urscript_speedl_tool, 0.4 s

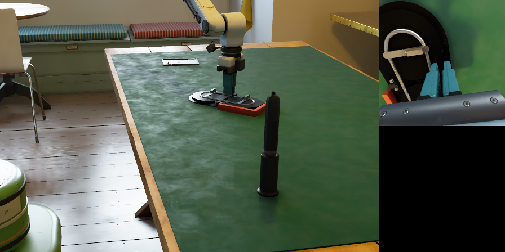R 135 553 1881, -2 100 1, 54 0 84, 11. Base. Camera 578, 0 34 94, 100 0 0

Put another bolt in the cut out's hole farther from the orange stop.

speedl(in_tool([0.000, -0.001, -0.013, -0.01, -0.01, 0.00]), a=5)
rq_move(225)
set_base([0.000, 0.000, 0.000])
